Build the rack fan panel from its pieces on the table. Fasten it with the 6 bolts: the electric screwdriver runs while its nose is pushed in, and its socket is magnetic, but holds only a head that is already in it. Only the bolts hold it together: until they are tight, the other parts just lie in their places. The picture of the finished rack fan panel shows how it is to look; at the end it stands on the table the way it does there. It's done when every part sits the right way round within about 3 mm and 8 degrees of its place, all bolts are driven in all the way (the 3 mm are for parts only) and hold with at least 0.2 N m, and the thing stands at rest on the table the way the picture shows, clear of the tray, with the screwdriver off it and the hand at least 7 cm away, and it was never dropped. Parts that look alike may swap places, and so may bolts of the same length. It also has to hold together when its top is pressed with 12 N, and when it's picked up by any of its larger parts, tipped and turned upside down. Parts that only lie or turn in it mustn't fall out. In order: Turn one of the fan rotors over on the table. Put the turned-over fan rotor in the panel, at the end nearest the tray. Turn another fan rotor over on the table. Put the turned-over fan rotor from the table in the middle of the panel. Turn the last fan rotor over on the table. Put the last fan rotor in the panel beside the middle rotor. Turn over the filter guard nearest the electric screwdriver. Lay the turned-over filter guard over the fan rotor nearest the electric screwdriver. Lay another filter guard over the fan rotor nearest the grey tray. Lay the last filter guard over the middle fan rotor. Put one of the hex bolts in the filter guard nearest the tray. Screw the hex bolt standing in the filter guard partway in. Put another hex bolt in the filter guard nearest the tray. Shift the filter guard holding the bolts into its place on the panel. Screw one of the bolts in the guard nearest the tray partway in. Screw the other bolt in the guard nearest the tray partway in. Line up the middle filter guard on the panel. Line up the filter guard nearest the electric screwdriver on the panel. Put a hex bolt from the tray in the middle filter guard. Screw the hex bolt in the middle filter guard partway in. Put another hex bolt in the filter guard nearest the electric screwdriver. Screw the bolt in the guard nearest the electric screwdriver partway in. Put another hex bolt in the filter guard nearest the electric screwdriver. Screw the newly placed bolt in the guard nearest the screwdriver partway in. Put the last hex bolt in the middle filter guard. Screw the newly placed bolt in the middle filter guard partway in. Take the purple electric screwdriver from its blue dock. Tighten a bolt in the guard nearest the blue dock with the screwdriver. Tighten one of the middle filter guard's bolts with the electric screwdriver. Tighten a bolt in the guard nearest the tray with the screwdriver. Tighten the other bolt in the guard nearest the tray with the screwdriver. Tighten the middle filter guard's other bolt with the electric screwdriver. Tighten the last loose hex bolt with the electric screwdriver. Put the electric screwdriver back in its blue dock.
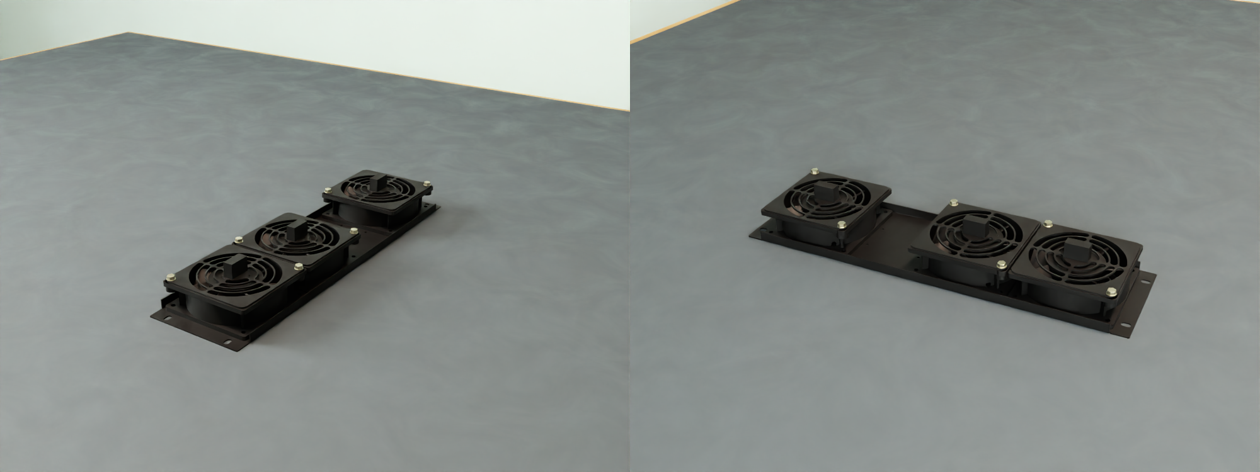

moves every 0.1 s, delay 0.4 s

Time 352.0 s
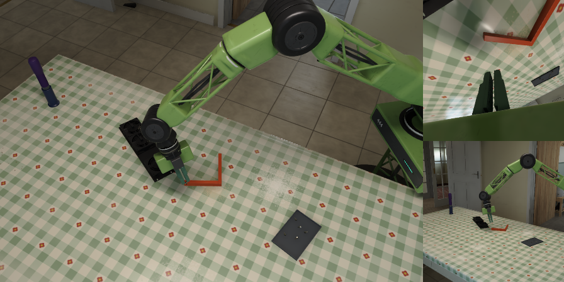C551 R477754410529593475588485546006e549623440

R465508519504471510500
R471510516504475508500
R477508513503479506500
R484505508502486504500
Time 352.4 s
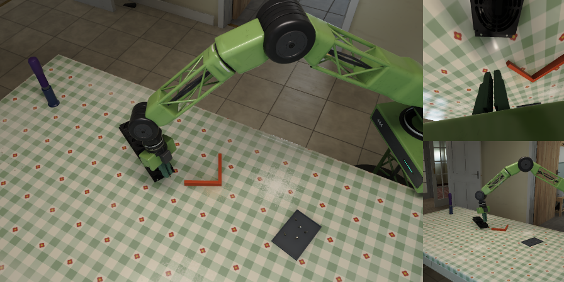C551 R461756418519597487560499580006e545630441

R491504504502492503500
hold
hold
hold
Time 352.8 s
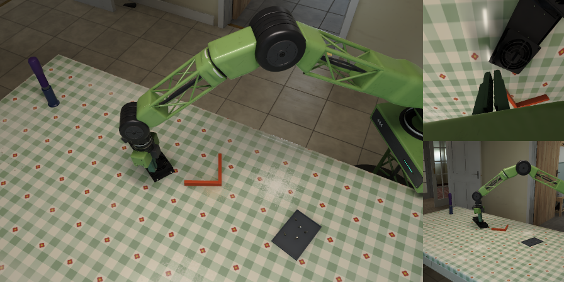C551 R449759425510599497525500597006e541637441

hold
hold
hold
hold
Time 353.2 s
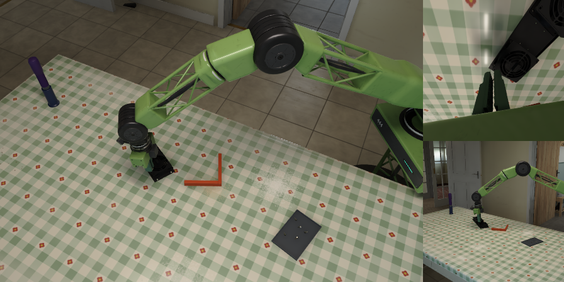C551 R446760426507600500518499598006e541638441

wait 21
R500503501
R500509502
R501513502
R500511501
R500508501
R500508501
R501507500
